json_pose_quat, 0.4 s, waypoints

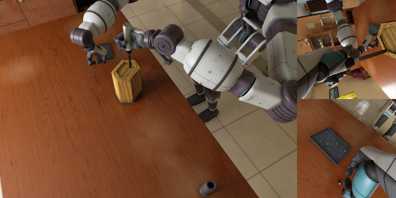R 821 -226 35, 32 -1 -95, -94 -7 -32, 0, tips 24 44 133, 27 73 135, 9 54 93. L 791 78 399, 89 -24 -39, 27 96 3, 0, tips 83 -118 97, 31 -51 97, 8 -43 81. Base. Camera 962 710 1008, -26 -49 -83, -89 46 1
{"right": {"position": [0.821, -0.226, 0.035], "rotation": [0.106, -0.720, 0.675, -0.124], "gripper": 0.000, "thumb": [0.024, 0.044, 0.133], "index": [0.027, 0.073, 0.135], "middle": [0.009, 0.054, 0.093]}, "left": {"position": [0.791, 0.078, 0.399], "rotation": [0.547, 0.121, 0.826, -0.062], "gripper": 0.000, "thumb": [0.083, -0.118, 0.097], "index": [0.031, -0.051, 0.097], "middle": [0.008, -0.043, 0.081]}, "base": [0.000, 0.000, 0.000]}

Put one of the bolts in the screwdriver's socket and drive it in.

{"right": {"position": [0.834, -0.238, -0.001], "rotation": [-0.006, -0.728, 0.685, 0.005]}, "left": {"position": [0.790, 0.078, 0.400], "rotation": [0.545, 0.121, 0.827, -0.062], "thumb": [0.083, -0.118, 0.098], "index": [0.031, -0.050, 0.091], "middle": [0.008, -0.047, 0.074]}}
